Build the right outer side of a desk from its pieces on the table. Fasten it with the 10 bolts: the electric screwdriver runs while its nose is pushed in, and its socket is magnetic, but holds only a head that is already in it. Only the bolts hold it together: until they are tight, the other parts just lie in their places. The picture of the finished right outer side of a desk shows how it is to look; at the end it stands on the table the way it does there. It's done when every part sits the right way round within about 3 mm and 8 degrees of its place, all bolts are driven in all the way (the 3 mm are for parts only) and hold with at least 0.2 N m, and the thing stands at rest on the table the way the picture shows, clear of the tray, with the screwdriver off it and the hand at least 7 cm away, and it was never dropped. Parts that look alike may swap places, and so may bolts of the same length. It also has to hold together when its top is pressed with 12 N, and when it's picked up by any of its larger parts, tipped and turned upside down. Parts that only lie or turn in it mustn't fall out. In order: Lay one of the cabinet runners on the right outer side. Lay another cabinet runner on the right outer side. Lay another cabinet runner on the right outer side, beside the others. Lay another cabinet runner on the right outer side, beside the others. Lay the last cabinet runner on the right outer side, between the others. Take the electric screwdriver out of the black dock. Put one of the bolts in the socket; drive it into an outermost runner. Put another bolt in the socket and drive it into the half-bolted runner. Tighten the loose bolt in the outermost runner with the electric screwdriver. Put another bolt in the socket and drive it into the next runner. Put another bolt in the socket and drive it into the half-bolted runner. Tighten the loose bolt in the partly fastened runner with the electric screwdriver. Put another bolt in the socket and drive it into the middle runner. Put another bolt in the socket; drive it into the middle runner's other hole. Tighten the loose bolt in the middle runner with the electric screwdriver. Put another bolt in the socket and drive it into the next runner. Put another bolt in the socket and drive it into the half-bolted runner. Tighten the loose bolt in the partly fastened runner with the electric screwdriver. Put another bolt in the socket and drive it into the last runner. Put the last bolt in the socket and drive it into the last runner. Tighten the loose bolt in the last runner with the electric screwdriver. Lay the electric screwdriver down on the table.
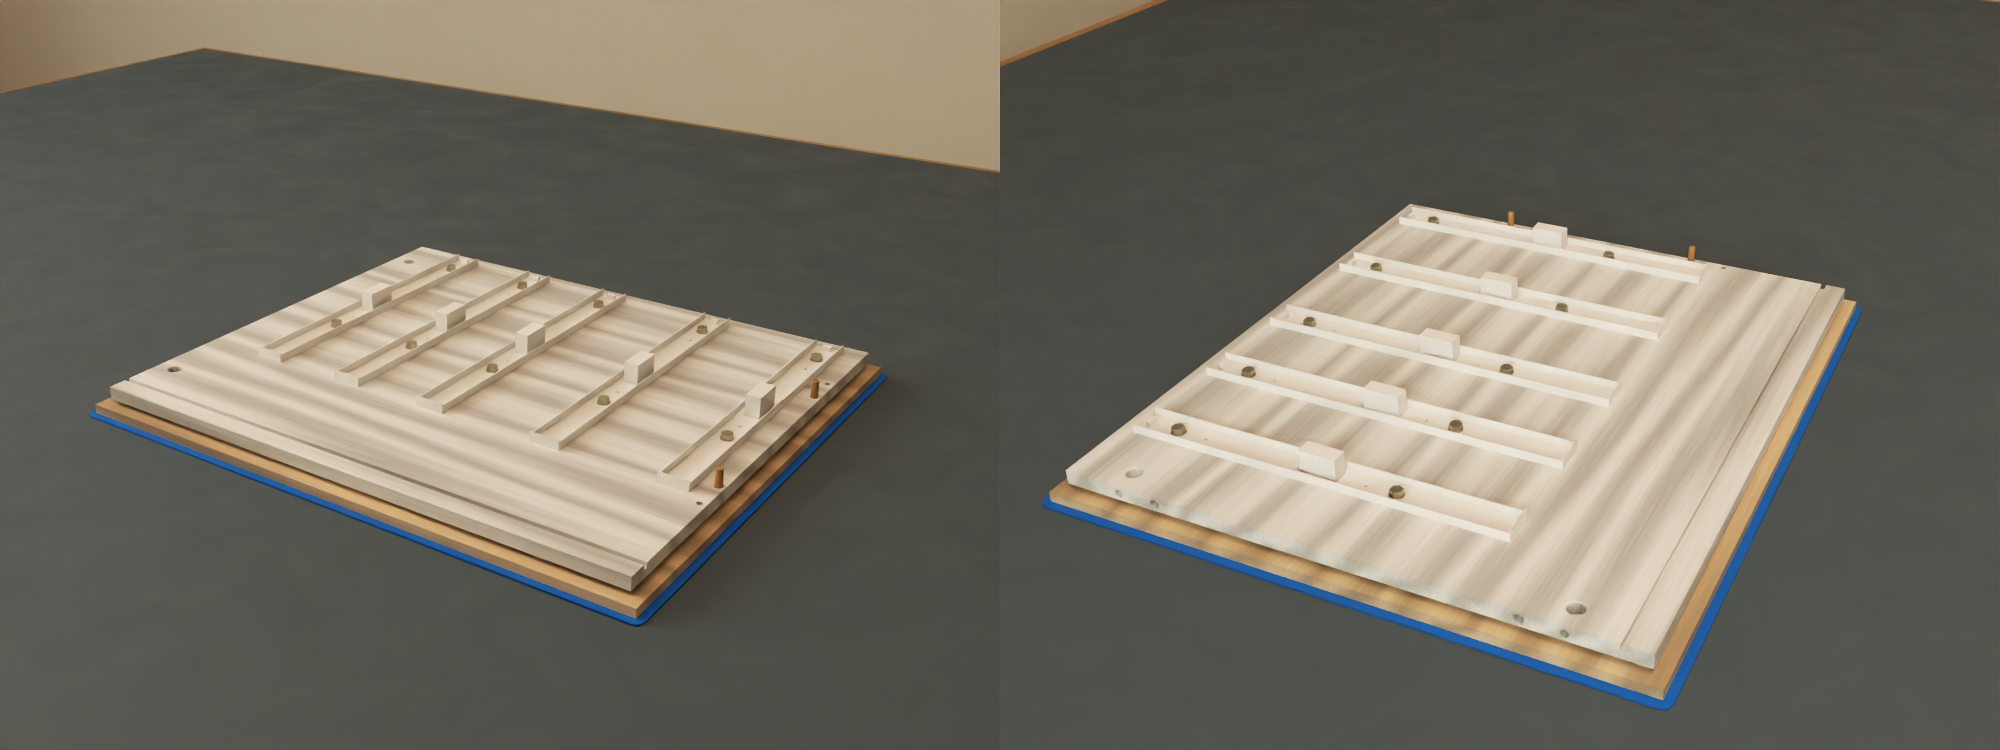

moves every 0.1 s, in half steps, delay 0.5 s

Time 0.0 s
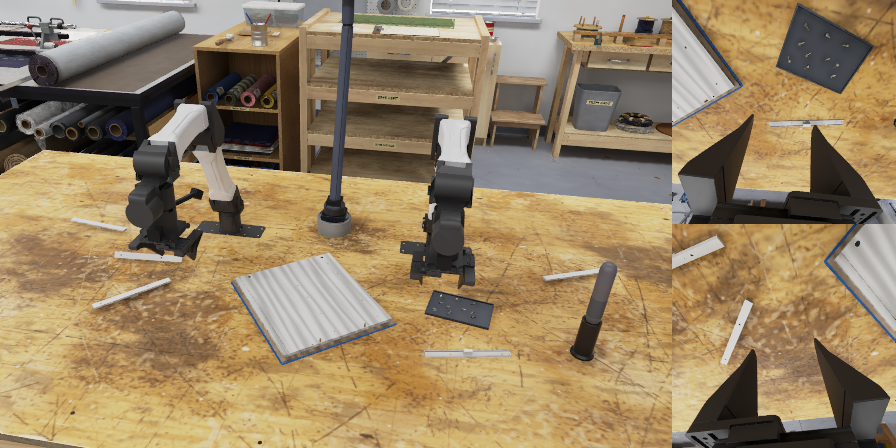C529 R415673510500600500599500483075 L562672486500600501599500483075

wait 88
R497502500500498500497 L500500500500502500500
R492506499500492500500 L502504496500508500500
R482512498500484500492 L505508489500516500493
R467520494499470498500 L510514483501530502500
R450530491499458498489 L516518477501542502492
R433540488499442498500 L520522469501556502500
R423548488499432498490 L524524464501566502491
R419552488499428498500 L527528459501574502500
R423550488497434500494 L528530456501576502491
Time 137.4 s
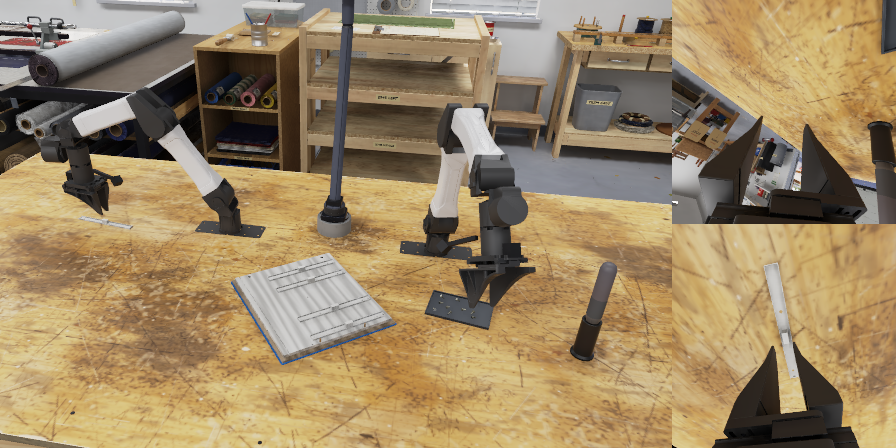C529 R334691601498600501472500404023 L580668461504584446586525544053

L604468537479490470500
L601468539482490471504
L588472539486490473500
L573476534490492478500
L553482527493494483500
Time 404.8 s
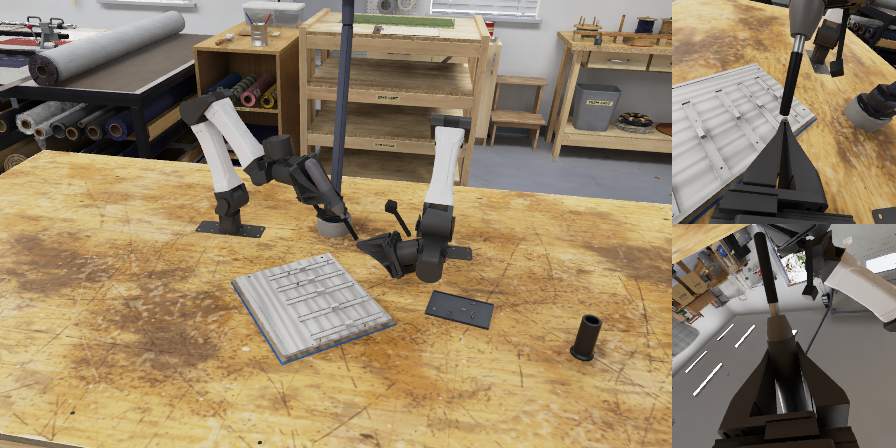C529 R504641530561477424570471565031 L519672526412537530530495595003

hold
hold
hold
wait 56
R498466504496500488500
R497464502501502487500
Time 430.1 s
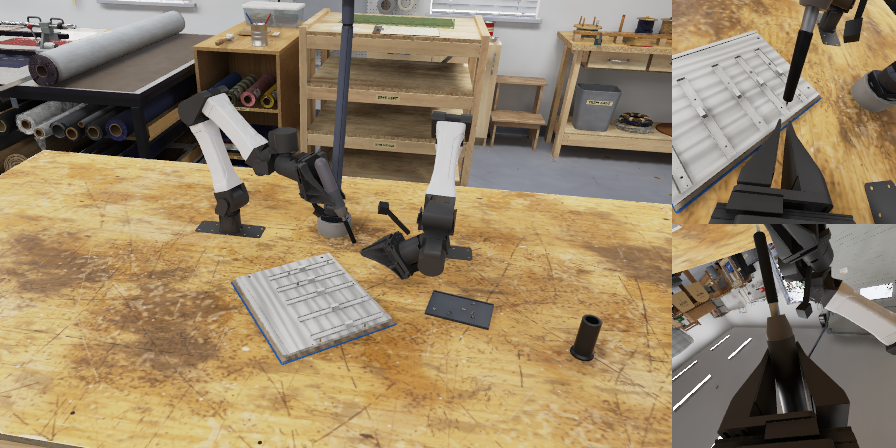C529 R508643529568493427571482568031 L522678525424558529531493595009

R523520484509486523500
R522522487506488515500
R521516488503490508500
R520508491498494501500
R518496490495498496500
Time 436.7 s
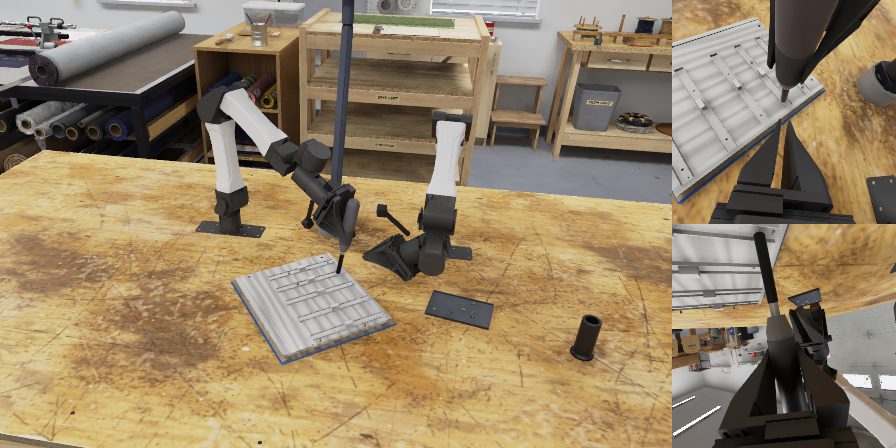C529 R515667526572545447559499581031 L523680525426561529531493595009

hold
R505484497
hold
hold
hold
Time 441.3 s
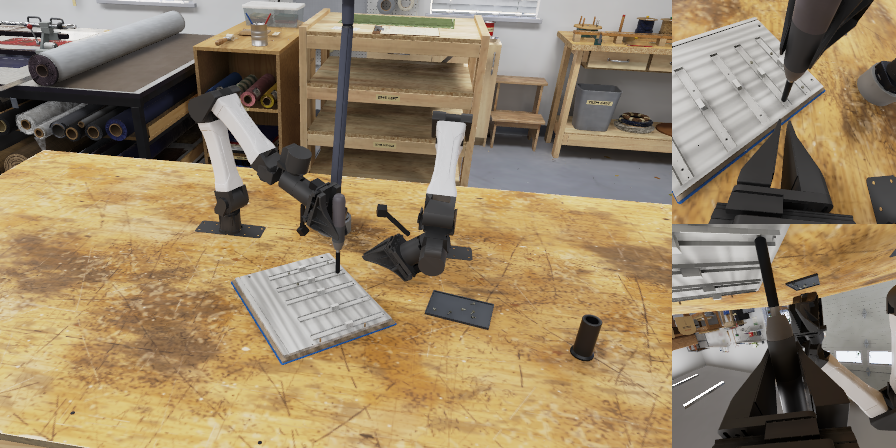C529 R510668531577529443559500581031 L523680525426562529531493595009

hold
hold
hold
hold
hold
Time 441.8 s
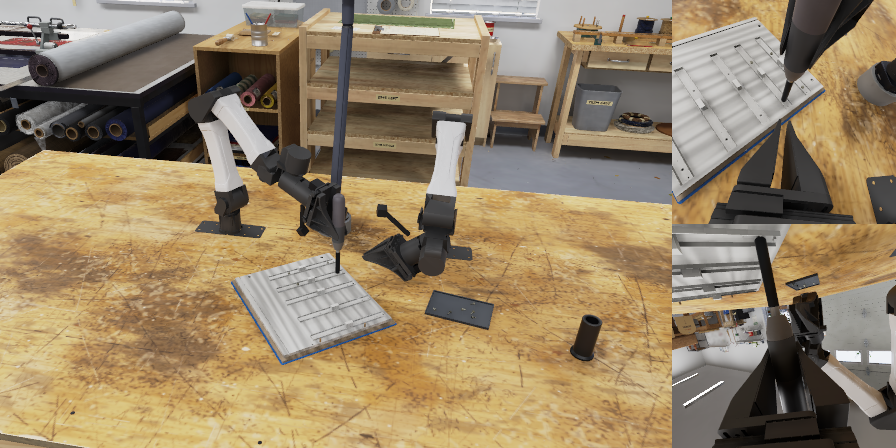C529 R510668531577529443559500580031 L523680525426562528531493595009

hold
hold
hold
hold
hold
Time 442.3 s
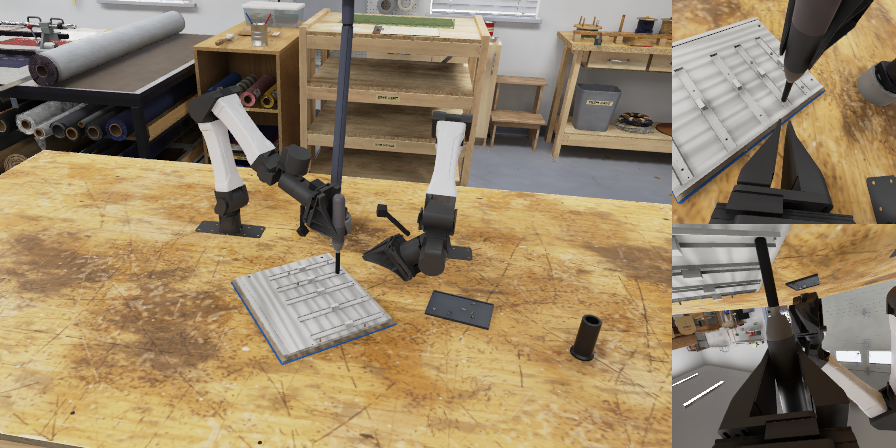C529 R510668531577529443559500580031 L523680525426562528531493595009

hold
hold
hold
hold
hold
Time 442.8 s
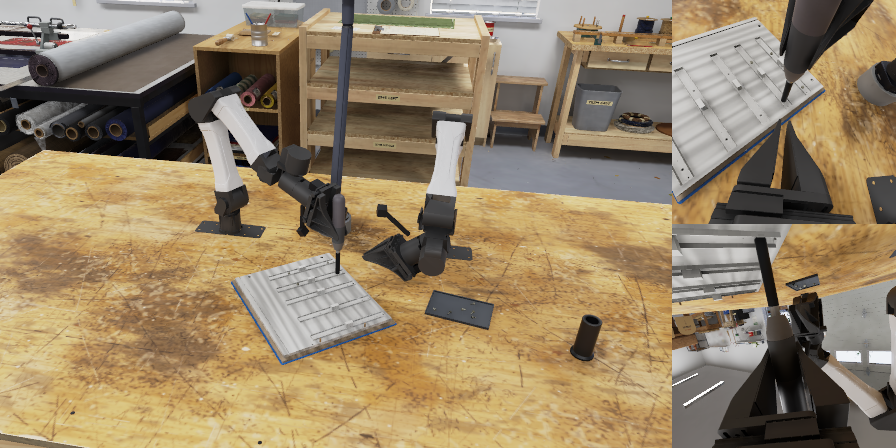C529 R510668531577529443559500580031 L523680525426562528531493595009

hold
hold
hold
R471570525523502526500
R481544515516502516500
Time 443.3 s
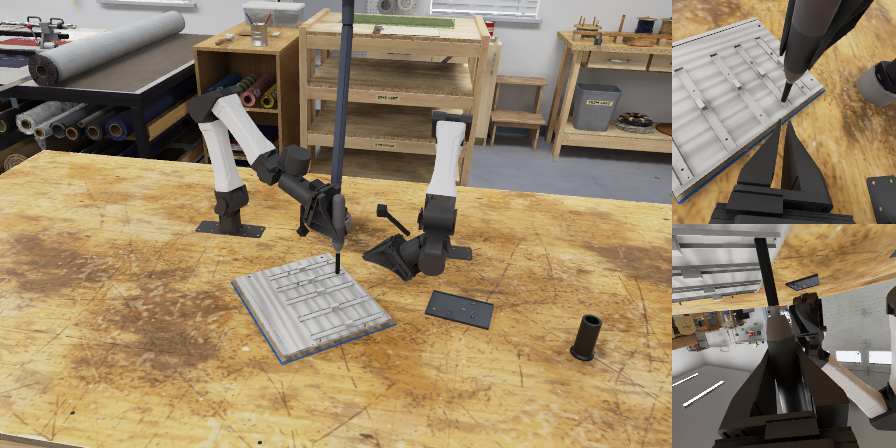C529 R510668531577529443559500580031 L523680525426562528531493595009

R492520506509502509500
R501498502503502500500
R505488497500502497500
R505488497498500497500
hold
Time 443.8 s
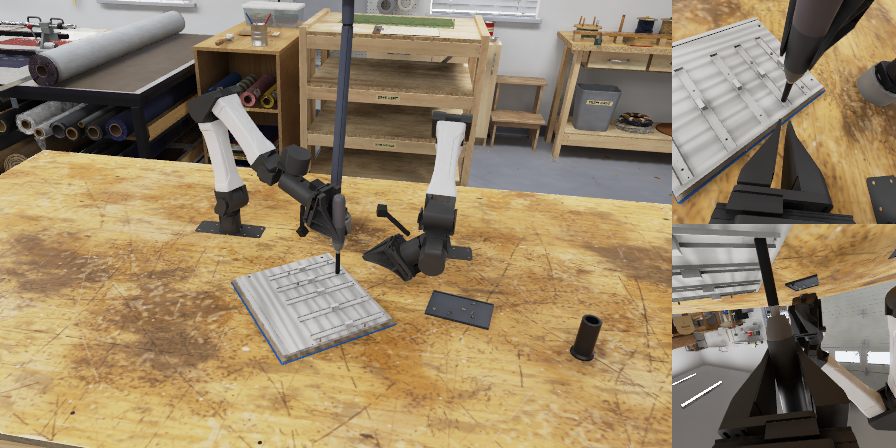C529 R510668531577528443559501581031 L523680525426562528531493595009

hold
R503490498
hold
hold
hold
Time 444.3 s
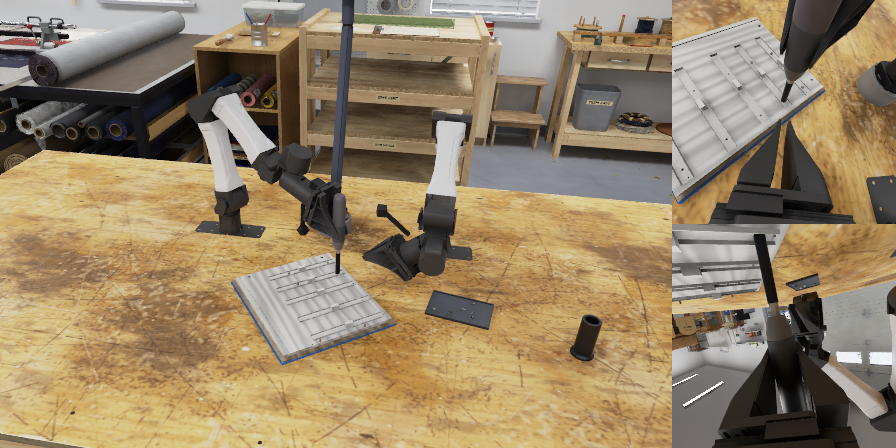C529 R511667530577528443560500580031 L523680525426562528531493595009

hold
hold
hold
hold
hold
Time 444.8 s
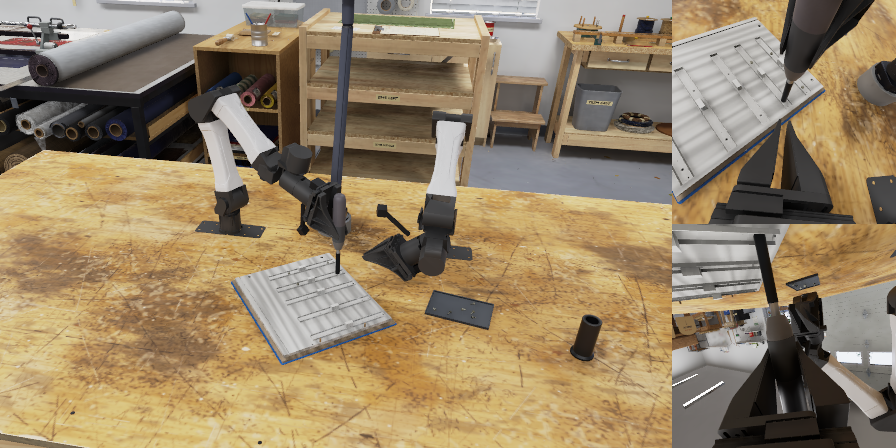C529 R511667530577528443560500580031 L523680525426562528531493595009

hold
hold
hold
hold
hold
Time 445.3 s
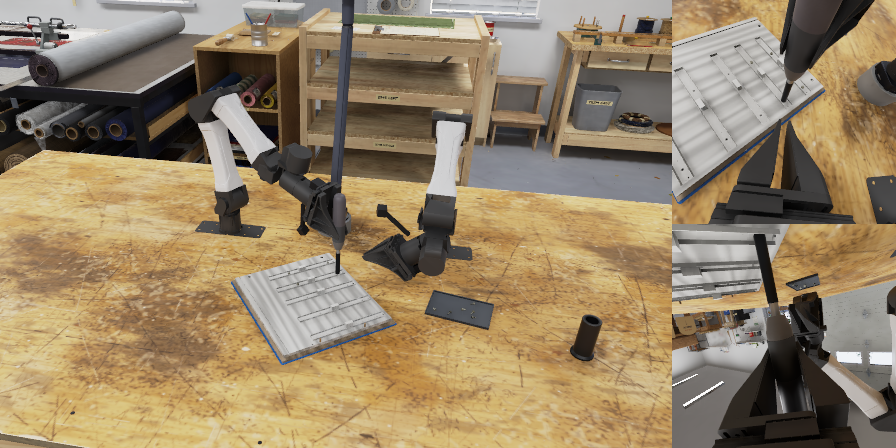C529 R511667530577528442560500580031 L523680525426562528531493595009

hold
hold
hold
hold
hold
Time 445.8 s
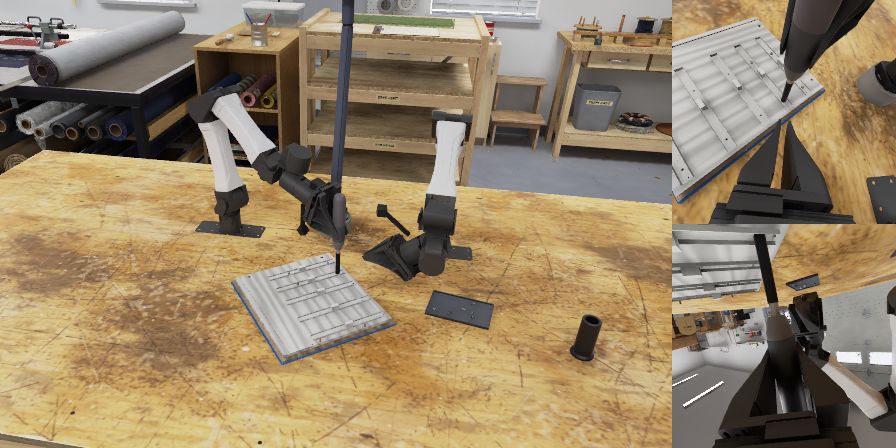C529 R511667530577528442560500580031 L523680525426562528531493595009

hold
hold
hold
hold
hold
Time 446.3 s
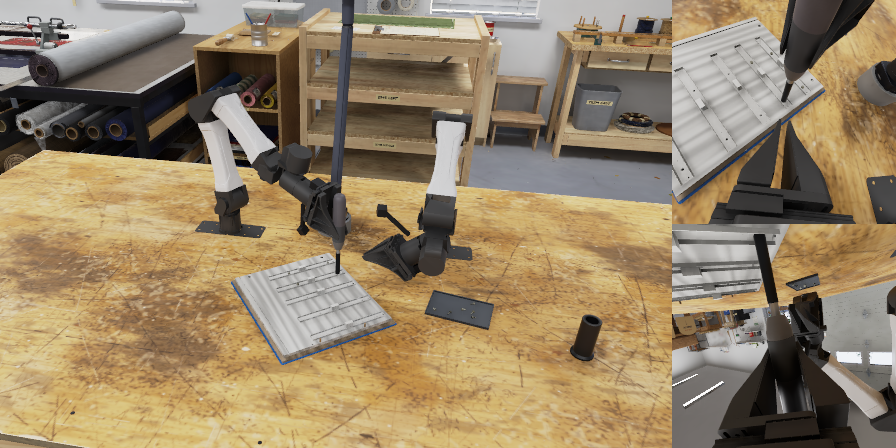C529 R511667530577528442560500580031 L523680525426562528531493595009

hold
hold
hold
hold
hold
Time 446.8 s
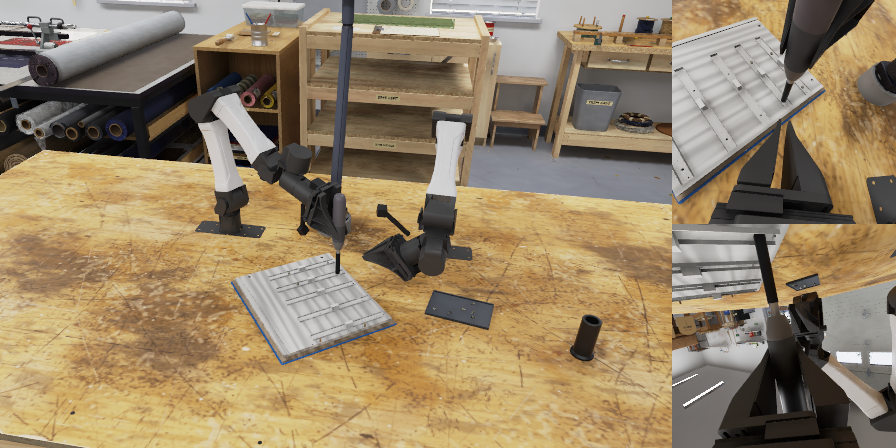C529 R511667530577528442560500580031 L523680525426562528531493595009

hold
hold
hold
hold
hold
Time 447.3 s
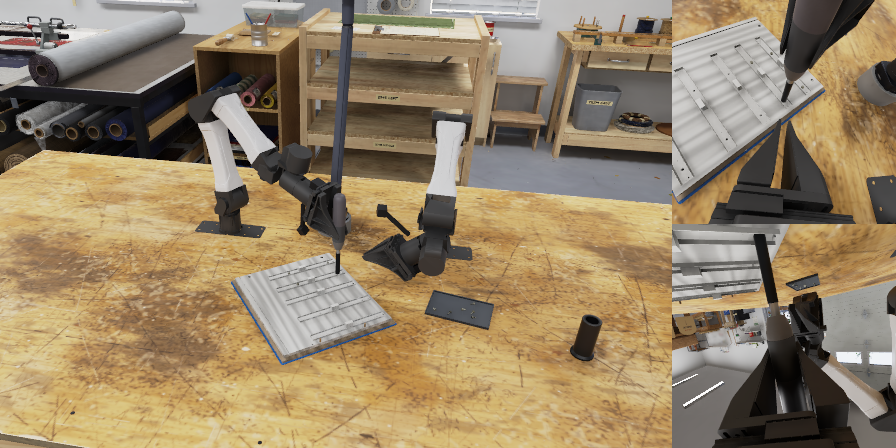C529 R511667530577528442560500580031 L523680525426562528531493595009

hold
hold
hold
hold
hold
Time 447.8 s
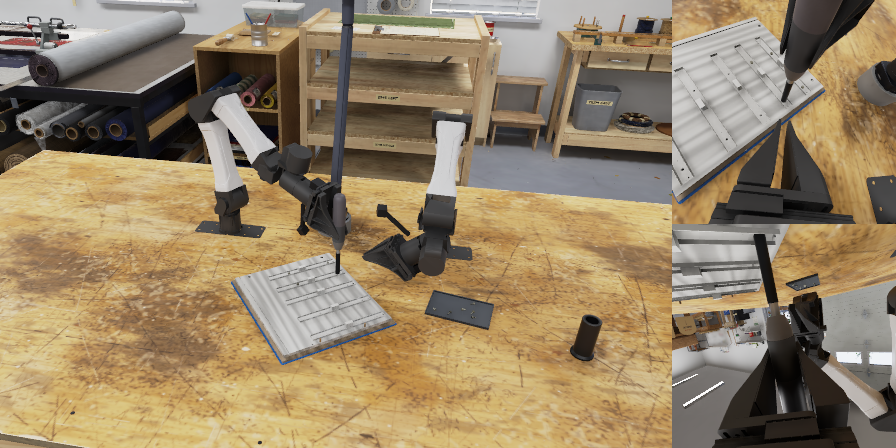C529 R511667530577528442560500580031 L523680525426562528531493595009

hold
hold
hold
hold
hold
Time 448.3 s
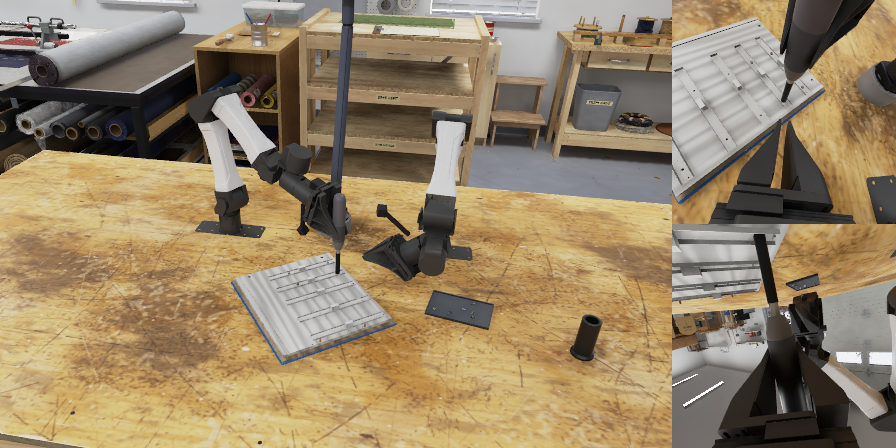C529 R511667530577528442560500580031 L523680525426562528531493595009

hold
hold
hold
hold
hold
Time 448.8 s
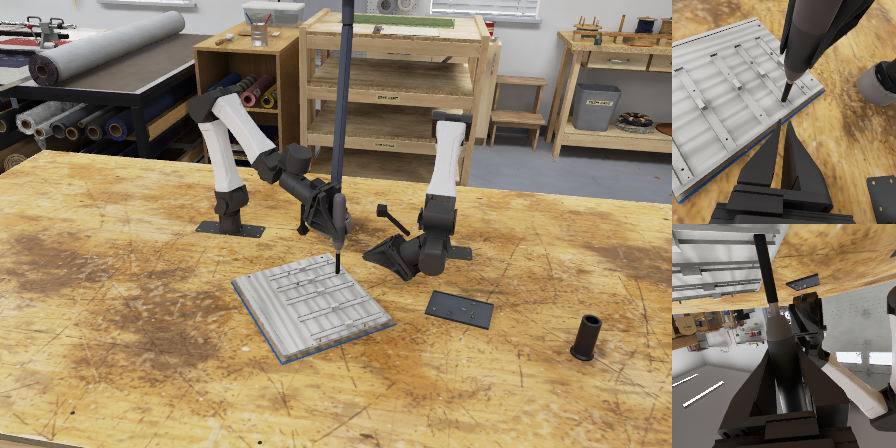C529 R511667530577528442560500580031 L523680525426562528531493595009

hold
hold
R506488498 L499502498
R508474494495500493500 L489502495
R511458492492500489500 L479502490
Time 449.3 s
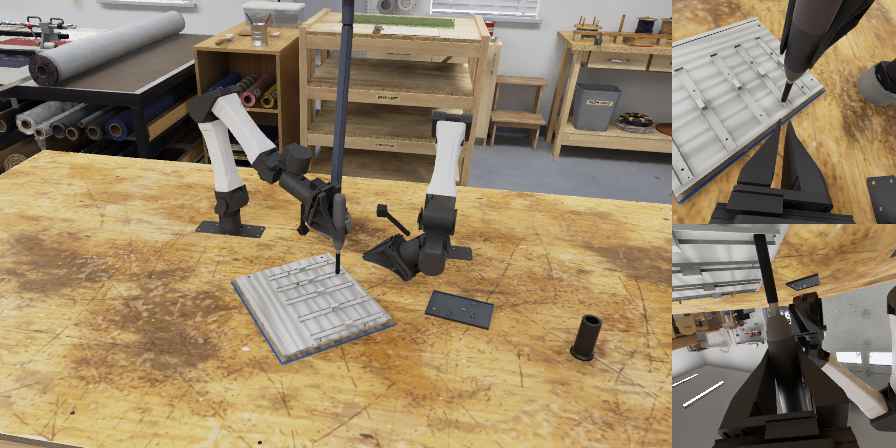C529 R511667530577528442560500580031 L523680525426562528531493595009

R511450492 L463502482500502497500
R510444490 L449502472
R510442493 L433504464
R508444494 L423504459499500498500
R503448491 L424504458
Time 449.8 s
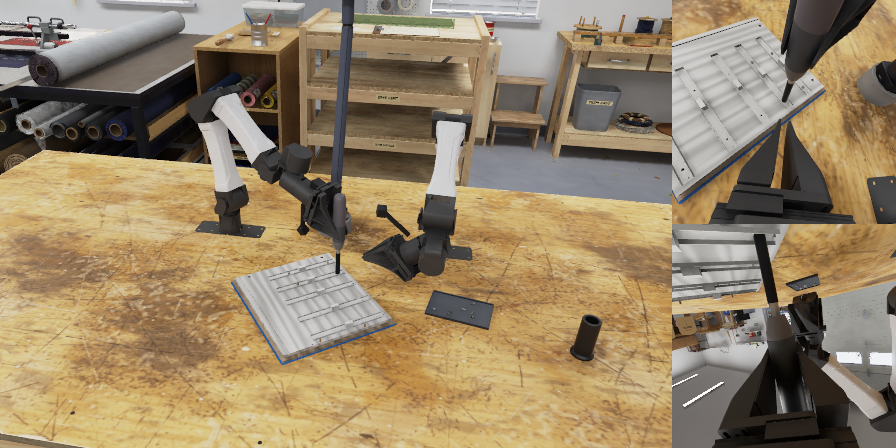C529 R511666530577528442560500580031 L523680525427562529531493595009

R499454488493502490500 L433502464
R487458485492506489500 L450500474500500500500
R470460482489512488500 L466500482
R448458475486518483500 L482500488
R431460470482522481500 L494502495500500500500
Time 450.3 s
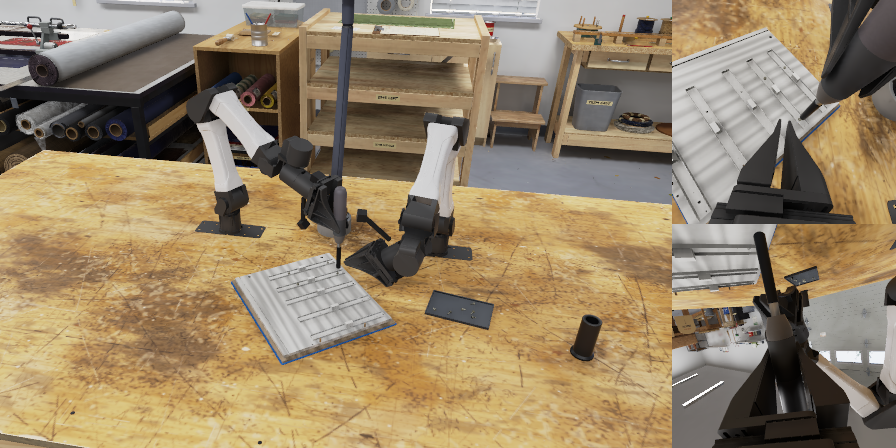C529 R511661530577528442560500580031 L510680518428562529532492595009

R418466467478526479500
R418474467475526478500
R428484470476522480500 L499500498
R444490476479516483500
R465492481482510485500
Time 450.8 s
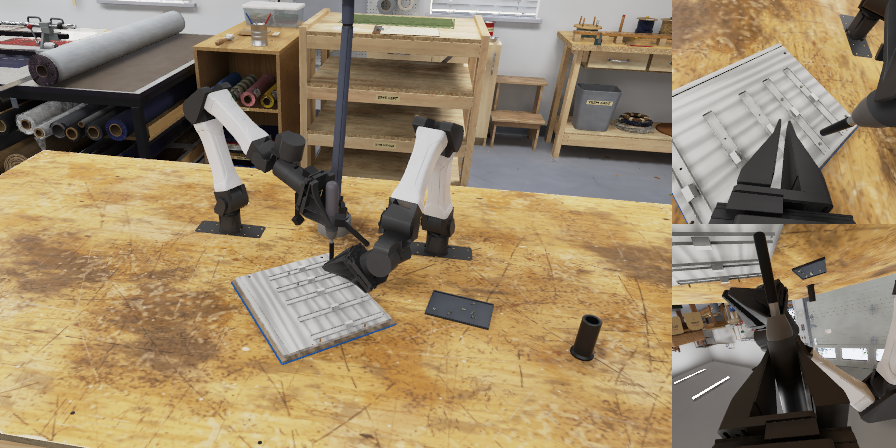C529 R504658528573526437565500576031 L499680512427562529532492595009

R480492485485506489500
R492486489
R500480493
hold
R505470494
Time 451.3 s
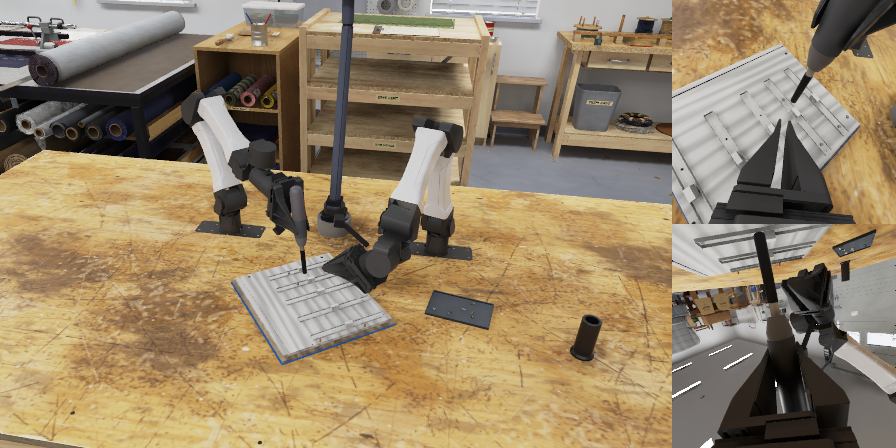C529 R486660522562513423578501563031 L499680512427562529532493595009

hold
hold
hold
hold
hold
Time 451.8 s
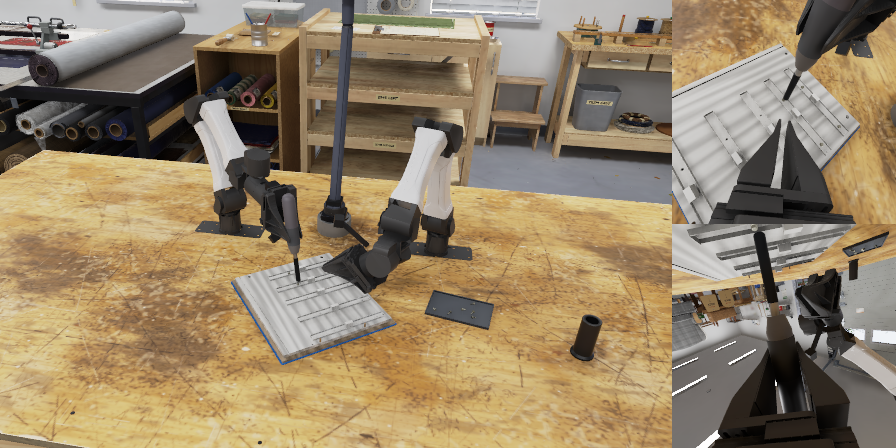C529 R482664521560511421580501560031 L499680512427562529532493595009

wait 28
R504468492
R501470492487500492500
R501476492
R503480493488500494500
R504480495489500495500
R504480495492500496500
R504480495
hold
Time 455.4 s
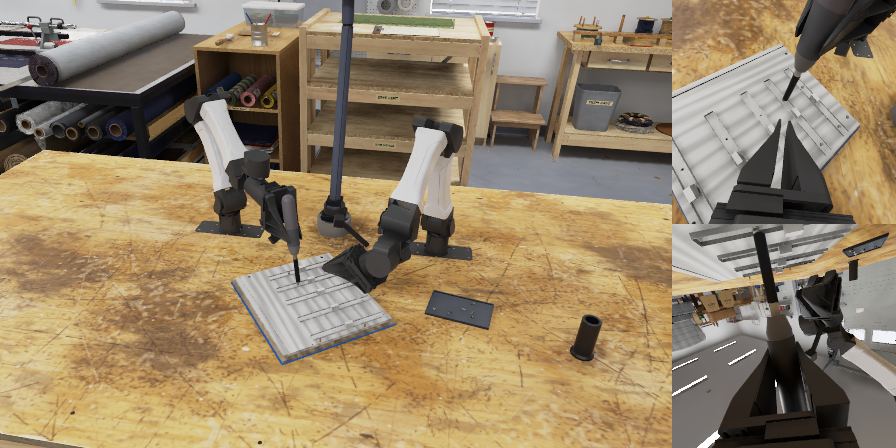C529 R482665521560511421580501560031 L499680512427562529532493595009

R503480493
R504480492
R508480490496500498500
R512480482505500504500
R517480476510500508500
